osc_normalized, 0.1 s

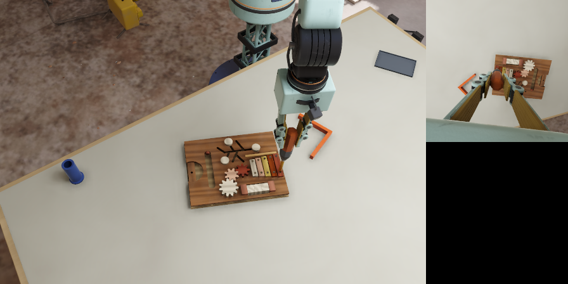R 711 -450 226, 1 -1 -100, -46 -89 0, 33. Base. Camera 1098 -937 1103, -47 29 -83, 54 84 -1

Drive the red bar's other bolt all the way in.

[-0.058, 0.025, -0.001, 0.000, 0.000, 0.000, 1.00, 0.000, 0.000, 0.000]
